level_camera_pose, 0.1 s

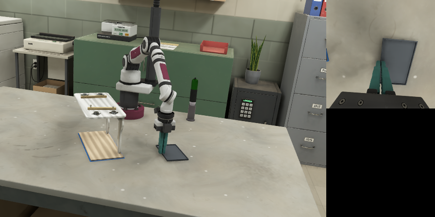R 53 651 1376, -1 100 0, 94 1 34, 3. Camera 669, 3 32 95, 100 -9 0
R513663594499600500594501534003

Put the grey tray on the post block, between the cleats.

R514661594499600500594500534000
